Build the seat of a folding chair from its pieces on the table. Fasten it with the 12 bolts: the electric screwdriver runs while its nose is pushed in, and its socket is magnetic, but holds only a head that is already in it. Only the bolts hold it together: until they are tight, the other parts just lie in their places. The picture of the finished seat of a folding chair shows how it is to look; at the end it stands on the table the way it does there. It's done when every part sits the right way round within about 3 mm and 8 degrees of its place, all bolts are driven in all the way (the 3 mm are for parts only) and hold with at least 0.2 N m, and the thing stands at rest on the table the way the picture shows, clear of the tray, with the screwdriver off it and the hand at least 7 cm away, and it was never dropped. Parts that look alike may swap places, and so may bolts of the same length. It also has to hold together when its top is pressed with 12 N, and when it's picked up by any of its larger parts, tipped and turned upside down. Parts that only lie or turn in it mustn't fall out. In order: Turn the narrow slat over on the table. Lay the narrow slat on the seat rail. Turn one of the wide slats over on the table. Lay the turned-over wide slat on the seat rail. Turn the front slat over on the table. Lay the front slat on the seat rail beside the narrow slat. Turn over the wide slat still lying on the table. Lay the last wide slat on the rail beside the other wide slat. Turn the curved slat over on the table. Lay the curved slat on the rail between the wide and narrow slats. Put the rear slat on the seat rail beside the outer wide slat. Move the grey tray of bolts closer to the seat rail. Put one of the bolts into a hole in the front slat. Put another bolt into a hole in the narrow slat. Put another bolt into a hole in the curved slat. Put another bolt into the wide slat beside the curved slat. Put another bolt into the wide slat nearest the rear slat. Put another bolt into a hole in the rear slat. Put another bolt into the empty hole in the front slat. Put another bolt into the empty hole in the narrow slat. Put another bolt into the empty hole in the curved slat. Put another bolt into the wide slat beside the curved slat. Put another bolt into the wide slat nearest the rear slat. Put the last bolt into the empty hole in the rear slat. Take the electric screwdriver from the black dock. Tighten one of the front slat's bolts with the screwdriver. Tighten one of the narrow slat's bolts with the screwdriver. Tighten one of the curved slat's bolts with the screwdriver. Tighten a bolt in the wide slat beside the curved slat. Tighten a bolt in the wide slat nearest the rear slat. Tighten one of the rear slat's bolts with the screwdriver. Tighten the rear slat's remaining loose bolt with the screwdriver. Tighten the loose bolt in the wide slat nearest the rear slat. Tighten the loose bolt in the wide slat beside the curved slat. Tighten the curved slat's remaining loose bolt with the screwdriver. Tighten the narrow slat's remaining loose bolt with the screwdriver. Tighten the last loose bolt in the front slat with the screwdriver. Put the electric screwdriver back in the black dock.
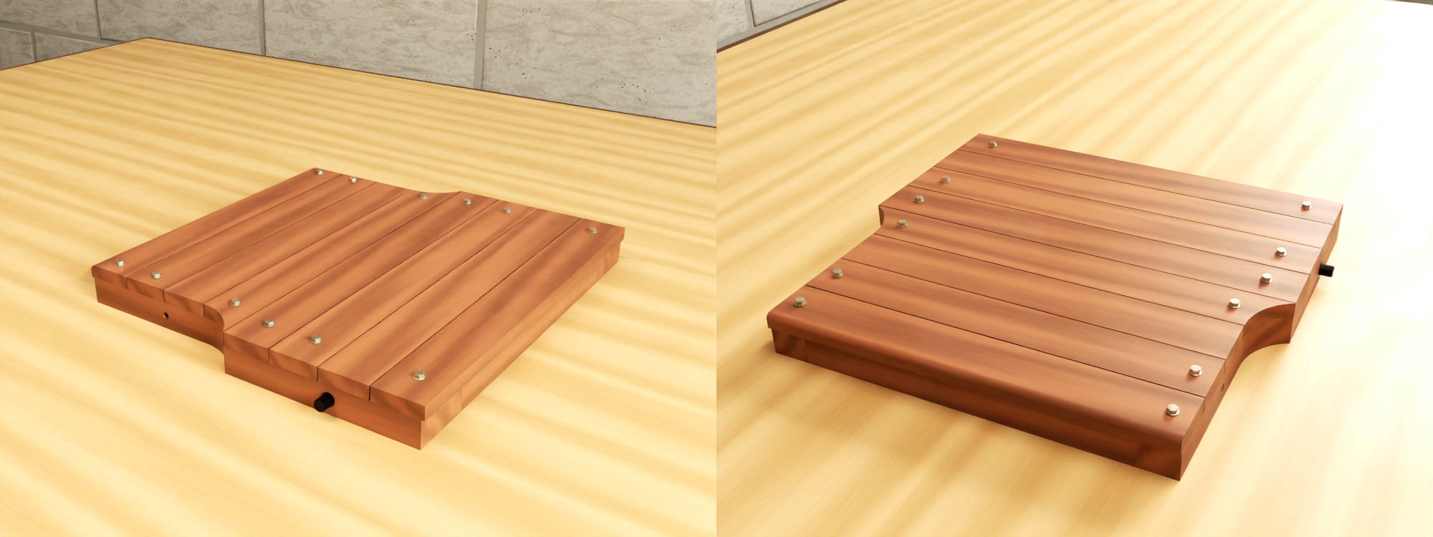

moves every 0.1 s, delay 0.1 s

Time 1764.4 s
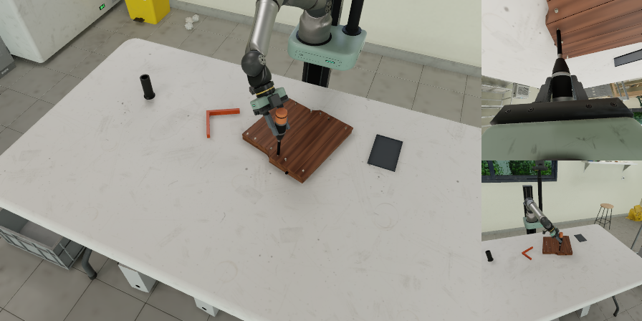C551 R525733468538575445582500557036e526677587

R500501500
hold
hold
hold
hold
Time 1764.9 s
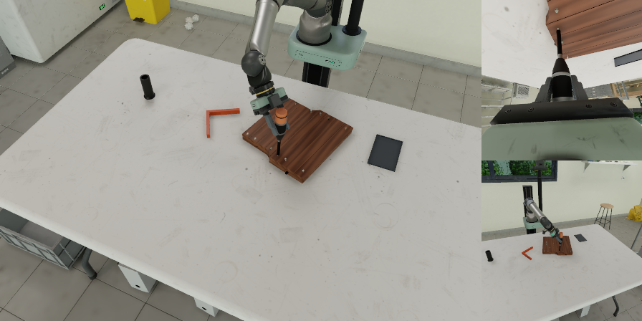C551 R525733468538575445582500557036e526677587

hold
hold
R500502500
R500503500
R500504500
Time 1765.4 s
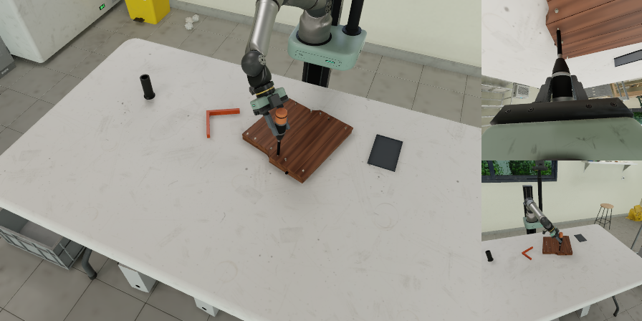C551 R525733468538575445582500557036e526677587

R500505500
R499505500
hold
R500505501
R500506500
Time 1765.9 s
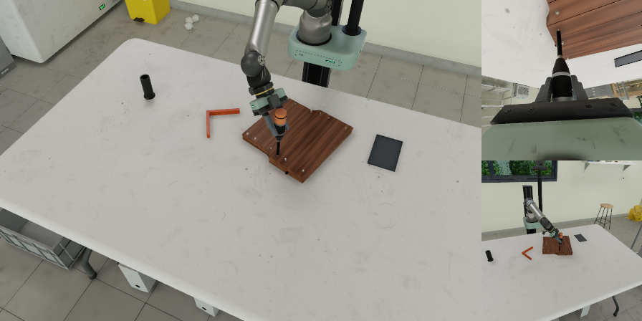C551 R525734468538575445582500557036e525677587

hold
hold
R500506500
hold
R500506500
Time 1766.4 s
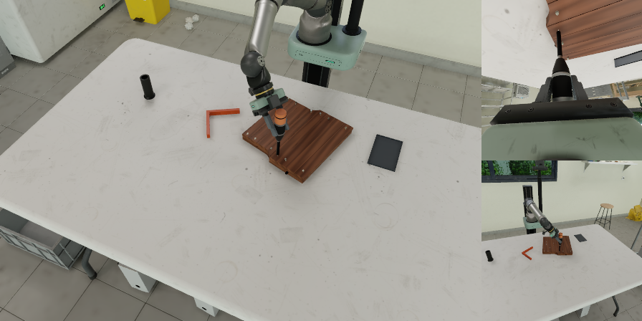C551 R525734468538574445582500557036e525677587

hold
hold
hold
hold
hold
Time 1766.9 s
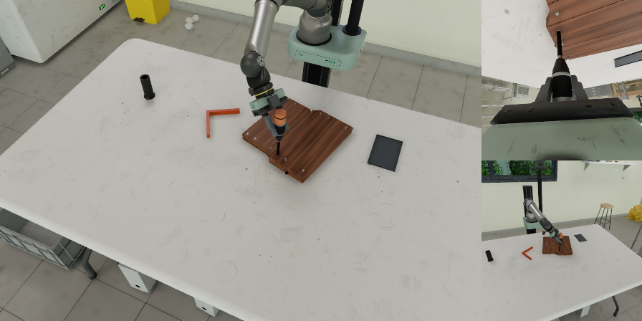C551 R525734468538574445582500557036e525677587

hold
hold
hold
R500506500
R500507500
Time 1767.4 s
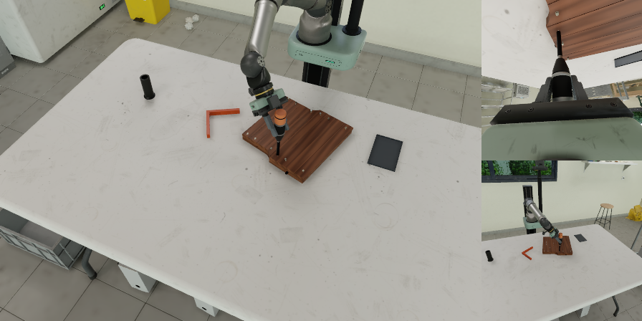C551 R525734468538574445582500557036e525677587

hold
R500507500
hold
hold
R500507499
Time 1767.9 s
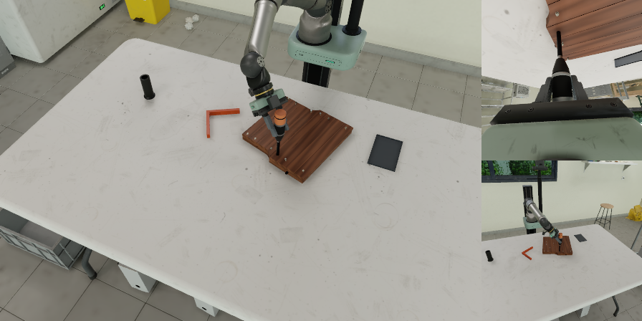C551 R524735468538574445582500557036e525677587

hold
R500507500
R500507500
hold
hold
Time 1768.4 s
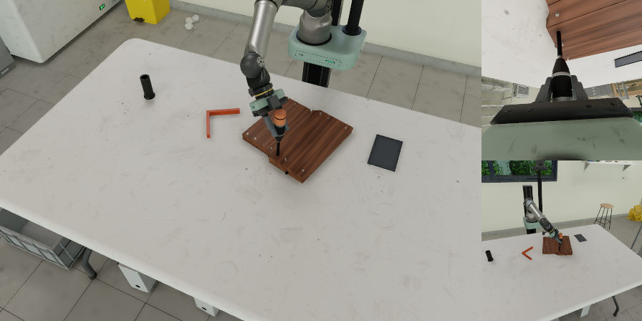C551 R524735468538574445582500557036e525677587

hold
hold
hold
hold
R500507500
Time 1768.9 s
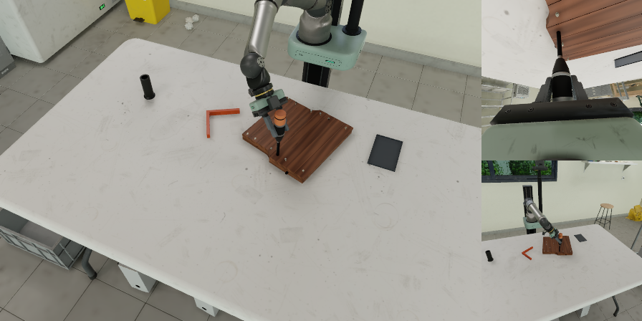C551 R524735468538574445582500557036e525678587

hold
hold
hold
hold
hold
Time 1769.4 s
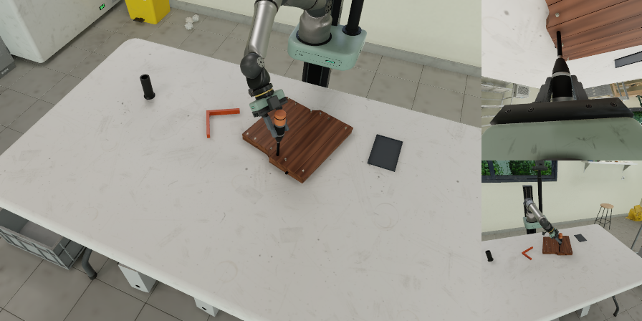C551 R524735468538574445582500557036e525678587

hold
hold
hold
hold
hold
